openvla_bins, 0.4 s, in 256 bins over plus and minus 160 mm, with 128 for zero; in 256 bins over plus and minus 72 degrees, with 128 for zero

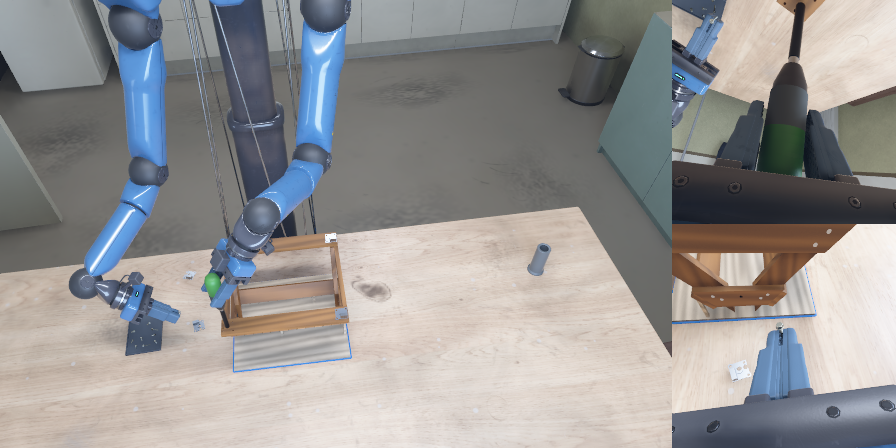R -415 236 1338, 83 42 38, 10 56 -83, 2. L -271 155 1154, -53 78 34, 54 62 -57, 39. Base. Camera 2051, -3 -67 -74

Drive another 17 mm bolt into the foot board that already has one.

147 124 109 150 153 130 0 128 129 129 128 128 128 77 128 128 128
